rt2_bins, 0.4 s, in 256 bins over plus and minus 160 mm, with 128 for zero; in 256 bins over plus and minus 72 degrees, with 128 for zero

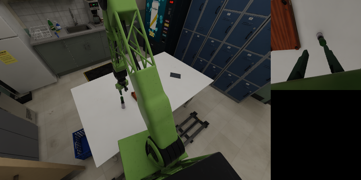R 595 88 238, -2 -1 -100, -46 89 0, 48. Base. Head -19 50. Camera 13 170 964, 61 -21 -77, -33 -94 0

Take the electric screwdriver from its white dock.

0 120 145 114 129 126 132 137 128 128 128 128 128
